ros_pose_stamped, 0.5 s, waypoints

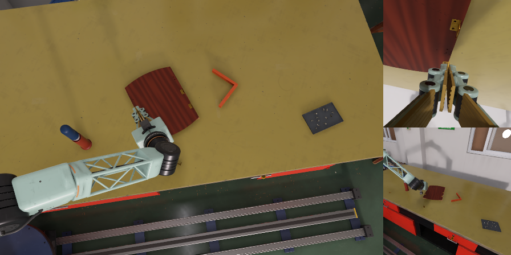R 560 -849 72, 74 29 -60, -38 92 -2, 0. Base. Camera 102 -1008 1235, 29 -4 -95, -15 -99 -1
pose: {position: {x: 0.5604, y: -0.8487, z: 0.0722}, orientation: {x: -0.178, y: 0.876, z: 0.078, w: 0.441}}
gripper: {position: 0.0000}
base: {forward: 0.0000, left: 0.0000, turn_left: 0.000}

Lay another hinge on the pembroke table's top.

pose: {position: {x: 0.5604, y: -0.8474, z: 0.0506}, orientation: {x: -0.149, y: 0.852, z: 0.085, w: 0.494}}
base: {forward: 0.0000, left: -0.0003, turn_left: 0.000}
